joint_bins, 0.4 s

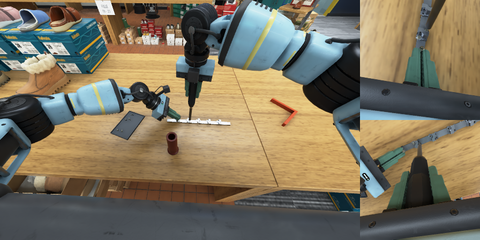R joints 126 11 -87 75 -85 96 74, 561 -25 952, -1 0 -100, -17 -99 0, 27. L joints 106 31 -96 80 -56 44 -64, 570 34 796, -2 -74 -68, -100 2 0, 2. Torso joints 363. Base. Camera 204 4 1256, 60 3 -80, 5 -100 0

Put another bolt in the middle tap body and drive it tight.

129 128 128 128 129 129 128 0 128 128 128 128 128 128 128 1 128 128 128 128
